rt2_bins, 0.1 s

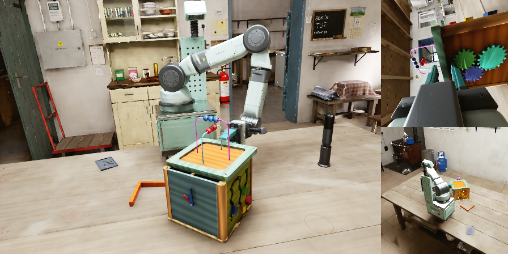R 349 86 190, 72 -69 0, 1 1 -100, 34. Camera 1130 -139 536, -94 14 -33, 16 98 -6

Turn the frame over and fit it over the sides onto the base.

0 128 128 128 128 128 128 255
